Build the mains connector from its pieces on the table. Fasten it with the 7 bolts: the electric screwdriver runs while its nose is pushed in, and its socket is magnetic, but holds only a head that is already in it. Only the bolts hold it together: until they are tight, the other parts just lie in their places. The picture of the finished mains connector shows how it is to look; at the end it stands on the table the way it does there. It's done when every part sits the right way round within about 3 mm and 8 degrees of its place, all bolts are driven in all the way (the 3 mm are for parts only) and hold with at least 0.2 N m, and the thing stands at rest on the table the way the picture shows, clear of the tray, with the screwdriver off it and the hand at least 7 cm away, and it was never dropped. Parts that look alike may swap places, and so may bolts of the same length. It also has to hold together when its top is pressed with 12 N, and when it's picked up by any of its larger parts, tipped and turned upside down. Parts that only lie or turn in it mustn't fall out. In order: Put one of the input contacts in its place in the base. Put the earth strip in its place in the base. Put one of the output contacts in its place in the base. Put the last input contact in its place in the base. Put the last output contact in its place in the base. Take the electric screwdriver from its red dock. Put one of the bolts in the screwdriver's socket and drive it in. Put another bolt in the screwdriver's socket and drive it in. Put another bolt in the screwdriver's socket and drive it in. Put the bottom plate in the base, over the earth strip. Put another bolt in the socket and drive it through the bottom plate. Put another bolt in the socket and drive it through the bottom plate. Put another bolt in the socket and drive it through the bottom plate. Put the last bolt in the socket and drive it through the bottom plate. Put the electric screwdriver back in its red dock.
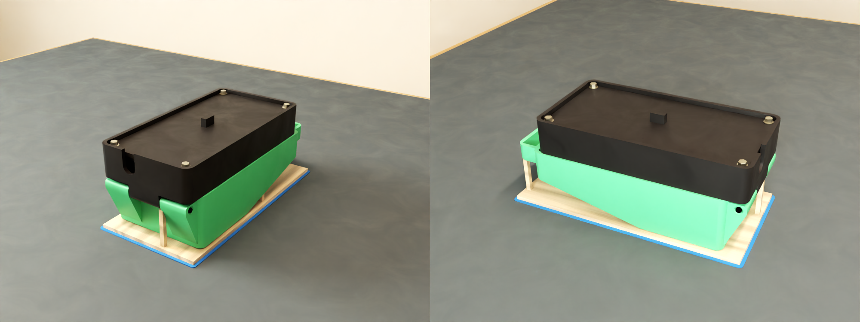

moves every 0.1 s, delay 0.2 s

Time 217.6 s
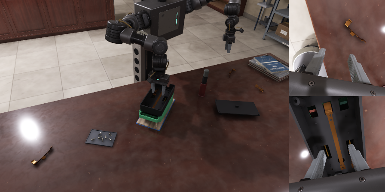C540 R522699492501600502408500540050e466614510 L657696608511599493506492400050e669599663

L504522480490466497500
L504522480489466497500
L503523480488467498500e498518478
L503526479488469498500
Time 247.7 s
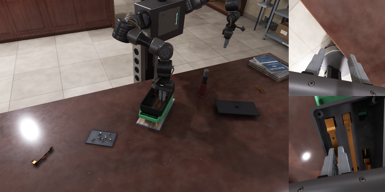C540 R528703482500600500408500540007e477612508 L655690621500600500452500412050e670597675

R500506500
R500506500
R500505500
R500505500
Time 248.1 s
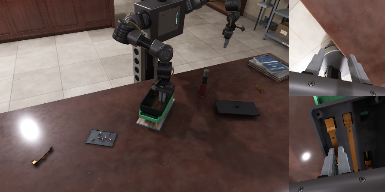C540 R528706482500600500408500540007e477614508 L655690621500600500452500412050e670597675

R500505500
R500505500
R500506500
R499505500
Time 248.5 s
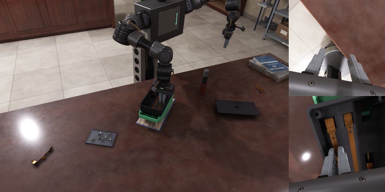C540 R528708481500600500408500540007e477615508 L655690621500600500452500412050e670597675

R500499500
R500497500
hold
hold
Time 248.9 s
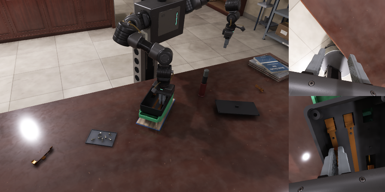C540 R528709481500600500408500540007e477615508 L655690620500600500452500412050e670597675

hold
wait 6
R500501500
R500503500
R500504500e499507499
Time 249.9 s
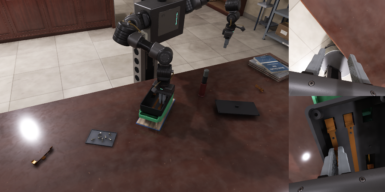C540 R528709481500600500408500540007e477615508 L655690621500600500452500412050e670597675

R500503500
R499502500
R500502500e499505499
R500503501
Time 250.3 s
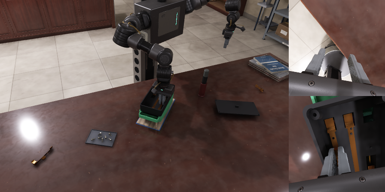C540 R528710481500600500408500540007e477617507 L655690620500600500452500412050e670597675

R500503501
R500503501
R500504500
R500505500
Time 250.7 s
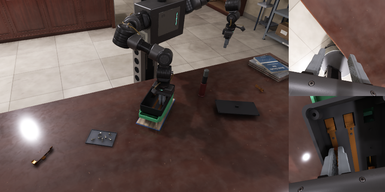C540 R528710482500600499408501540007e477618507 L655690621500600500452500412050e670597675

R500500500500500500500
R500500500501500500500
hold
hold
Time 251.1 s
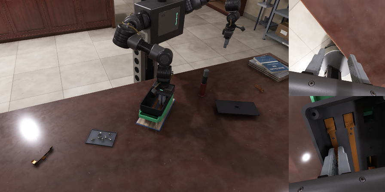C540 R528711482500600499408500540007e477619507 L655690621500600500452500412050e670597675

hold
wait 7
R500500499500498500500
hold
R501501500500498500500
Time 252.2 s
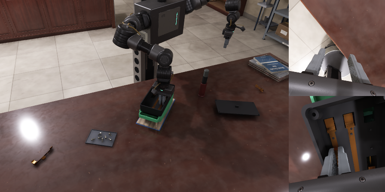C540 R528711482500600500408500540007e477619507 L655690621500600500452500412050e670597675

R500501501
R499501499500502500500
R499501499500504500500
R501501499500504500500
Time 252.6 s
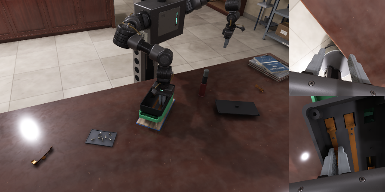C540 R528711482500600500408500538007e477619507 L655690621500600500452500412050e670597675

R501501500
R500501501500499499500
R499501500500496499500
R500500498500495500500
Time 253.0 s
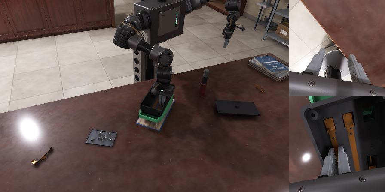C540 R528711482500600500409500542007e477619507 L655690621500600500452500412050e670597675

R501500498
R501500500499500500500
R501500500499503500500
R499501500500504500500
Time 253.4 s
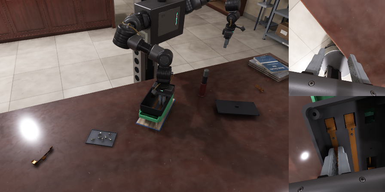C540 R528711482500600500408500538007e477619507 L655690621500600500452500412050e670597675

R498501498500503500500
R499501497500500500500
R499500497500499500500
R499500497499499500500
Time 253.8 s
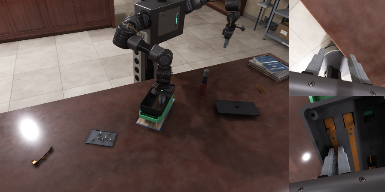C540 R528711482500600500409500541007e477619507 L655690621500600500452500412050e670597675

hold
hold
hold
hold
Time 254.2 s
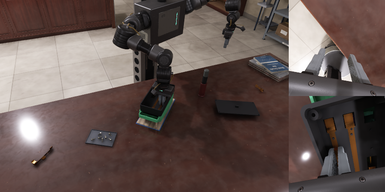C540 R528711482501600500408500540007e477619507 L655690621500600500452500412050e670597675

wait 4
R499500498
R500500499
R500501499
hold
R500502500
hold
R499503500
R500500500500500500500
hold
hold
hold
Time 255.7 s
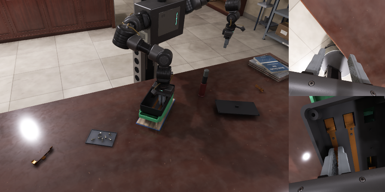C540 R528711482501600500408501540007e476619507 L655690621500600500452500412050e670597675

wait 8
R500500500500500500515
R500500500500500500507
hold
hold
hold
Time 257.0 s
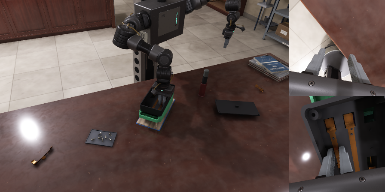C540 R528711482500600500408500540014e476619507 L655690621500600500452500412050e670597675

hold
R499499500
R499494500
R500488500
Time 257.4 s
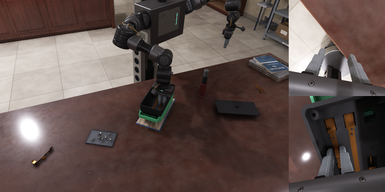C540 R528711481500600500408500540014e477619507 L655690621500600500452500412050e670597675

R501480500
R501474500500500500536
R500474500
R500478500
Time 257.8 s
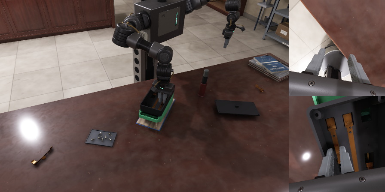C540 R528704481501600500408501540014e476616508 L655690620500600500452500412050e670597675

R500487499
hold
hold
hold
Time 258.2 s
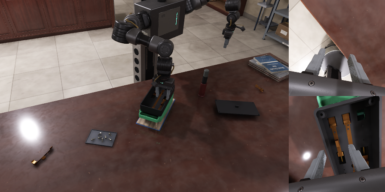C540 R528698481501600500408501540050e475613509 L655690621500600500452500412050e670597675

hold
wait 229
R498500500 L499500498 B500500494
R490500500500501500500 L498500493500502500500 B500500482
R477500500500504500500 L495500483500504500500 B500500466
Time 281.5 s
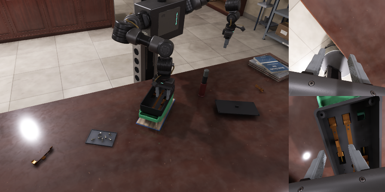C540 R527698481500600500409500540050e475613509 L655690620500600500452500413050e670597675

R464501500500506500500 L490499474500506500500 B500500452
R458501502500507500500 L487499470500506500500 B500500441
R460501505500506500500 L486499473500506499500 B500500432
R468499507500505500500 L488499479500505499500 B500500427
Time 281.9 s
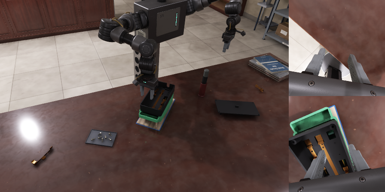C540 R494698484500600500418500557050e447615519 L646690596500600500436500423050e669597648

R477499508500504500500 L490500485500504500500 B500500423
R486499506 L494500491 B500500425
L497500496 B500500428
R503499499 L502500502 B500500436
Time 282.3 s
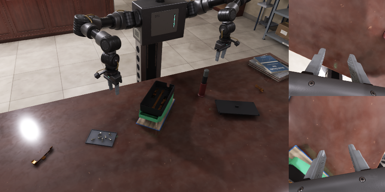C540 R449698499500600500436500577050e411617544 L625690565500600500418501443050e659597611

R512499494500498500500e511494492 L508500507500499500500 B500500445
R521499489500496500500 L514500512500497500500 B500500459
R528499483500495501500 L520500517500495500500e516498519 B500500474
R535500479500494501500 L524500521500493500500 B500500489
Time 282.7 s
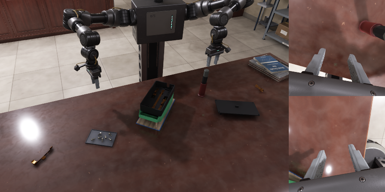C540 R427698510501600500448501585050e397615561 L611690552501600500410501456050e652597592

R536499479500493500500 L525500522500493500500
R531499483500494500500 L521500518500494501500
R519499489500496500500 L514501512500496500500
R509500494 L506500506
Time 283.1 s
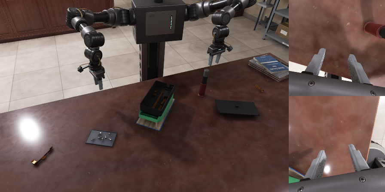C540 R438698505500600500442500581050e406613555 L618690558500600500414500450050e659597598

R503501497 L501499503
L499499501500500500500
hold
hold
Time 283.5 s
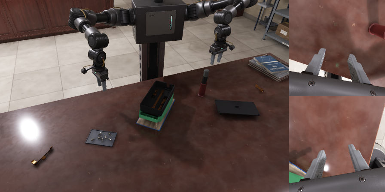C540 R440698503500600500441500581050e409613553 L620690560501600500414500448050e661597600

hold
L500500500
hold
hold
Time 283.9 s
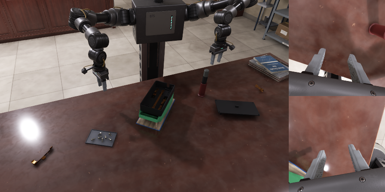C540 R440698503500600500441500581050e409613552 L620690560500600500414500448050e661598600

hold
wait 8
L506501500500496500500
L516504500500490501500
L528508499499482502500
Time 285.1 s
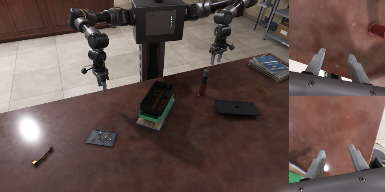C540 R440698503500600500441500581050e409613553 L620690560500600500414500448050e661598600

L535510499499475503500
L537511498499470504500
L536511497500467504500
L533510496500467504500e515514518
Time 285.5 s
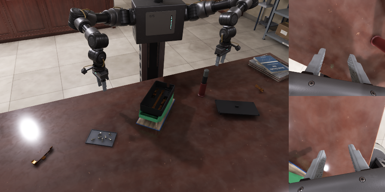C540 R440698503500600500441500581050e409613553 L631693559497600499432497427050e669604608

L531510496500467504500
L529509496500467504500
L528509497501467504500
L527508498502467505500
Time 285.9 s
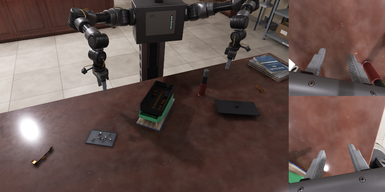C540 R440698503500600500441500581050e409613553 L644697558492600497471494404050e675610614

L527508498502467505500
L526508498503467505500e506509510
L525508498503468505500
L525507498503468505500
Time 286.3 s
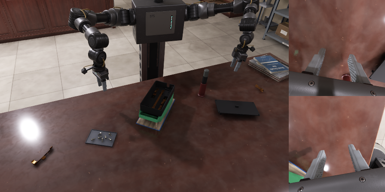C540 R440698503500600500441500581050e409613553 L655700557487599495517497402050e678615619

L526508498503468506500
L527509499504467506500
L527509499505468506500
L526508498505468506500e502506500
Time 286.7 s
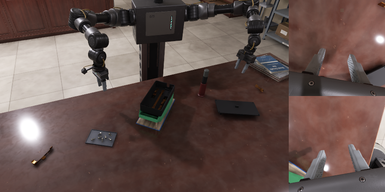C540 R440698503500600500441500581050e409614553 L665704556482598492558505419050e680620621

L526507497505468506500
L528507497506468506500
L529508497506468506500
L530509497506468507500
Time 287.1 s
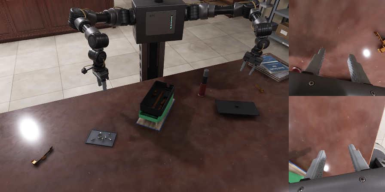C540 R440698503500600500441500581050e409613552 L676707555477597491587516453050e680623620

L530510497507469507500
L533511497507469507500
L536512496508469507500
L535515497507472507500
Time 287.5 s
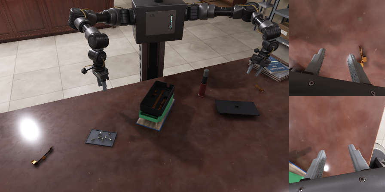C540 R440698503500600500441500581050e409613552 L688710554472595489596528496050e679627614

L531517496506476505500e478525458
L521518497504485503500
L508517496502493501500
L500512498
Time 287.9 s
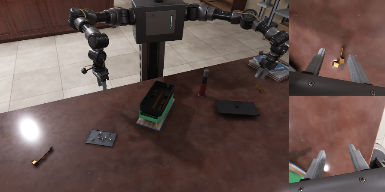C540 R440698503500600500441500581050e409613552 L701716553468594487588535534050e671637599

L499505499
hold
hold
L500500500
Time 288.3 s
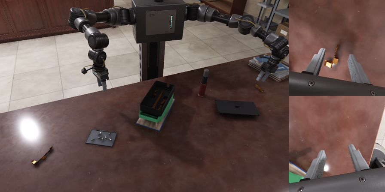C540 R440698503500600500441500581050e409613552 L702720552468594487586535536050e670639598

hold
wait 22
L499503498500500500464
L497512495500501500500
L495519492
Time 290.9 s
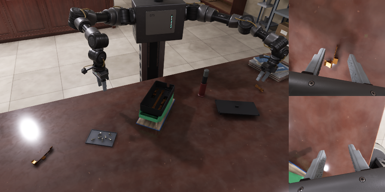C540 R440698503500600500441500581050e409613552 L702721552468594486586535536050e670640597

L495519492
L496516495500501499500
L496512498
L497509498
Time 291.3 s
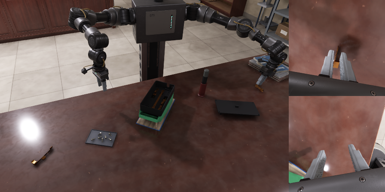C540 R440698503500600500441500581050e409613552 L700728549468594487587534535014e667645595

hold
hold
hold
L500500500500500500486
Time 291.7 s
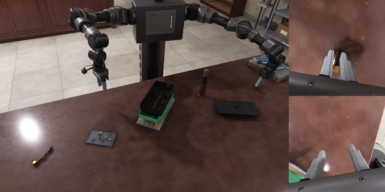C540 R440698503500600500441500581050e409613552 L699730549468594487587534535014e667647594

hold
hold
hold
L500498501
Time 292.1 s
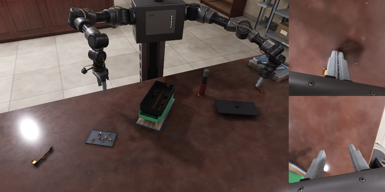C540 R440698503500600500441500581050e409613552 L699730549468594487587534535001e667647594

L500493501
L500487500
L499481499
L499479500
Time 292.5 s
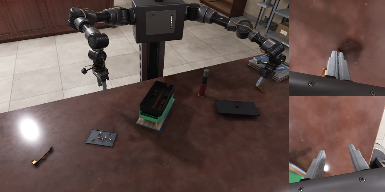C540 R440698503500600500441500581050e409613552 L699728549468594487587534535001e668645595

L500480500
L500486501
L500492501
hold
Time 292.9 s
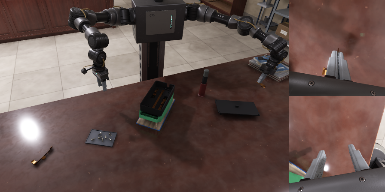C540 R440698503500600500441500581050e409613552 L699721549468594487587534535001e668640595

hold
hold
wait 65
R503499500500501500490 L496497499499501500500
R510498501501502499500 L487491497498504500500
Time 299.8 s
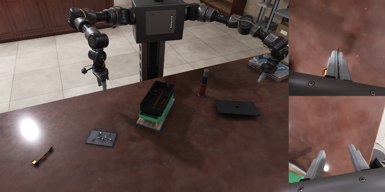C540 R440698503500600500441500581050e409613552 L699720549468594487587534535001e668639595

R517496503502504497500 L477482495497508499500
R522495504503506496500 L468474494495512498500
R525495505503508495500e509496495 L462468493493516498500
R529495505504509495500e512492495 L460466493491518498500
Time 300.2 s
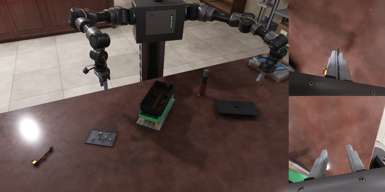C540 R445697503503600502444500583040e411612551 L693716547468594487590534527001e674633603

R532494504505510494500 L459466493490520497500
R533494504506512494500 L459467493490522497500e507482519
R534493505507513493500 L459467492490523497500
R534493505507513493500 L460469492490524496500
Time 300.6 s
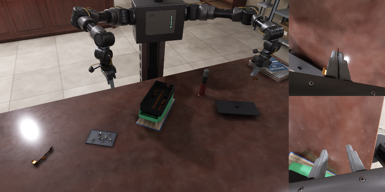C540 R457695505510599507455498589040e416611548 L677703545469594483595532500001e679626615

R534494505508514492500 L460470493489524496500
R534494506509514493500 L461469493488525495500
R532494506510514493500 L462470494488525495500
R532494505510514493500 L462469493488526495500
